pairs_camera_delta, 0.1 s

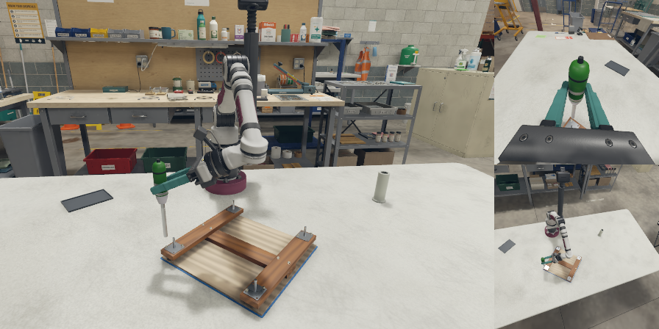R -209 51 706, -92 35 19, 6 -36 93, 31. Camera 1278, 2 -93 -36

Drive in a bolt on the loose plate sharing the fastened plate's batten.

position x=-4 y=+6 z=-2 rotation rx=+0.2 ry=-0.6 rz=-0.1 grip=-31
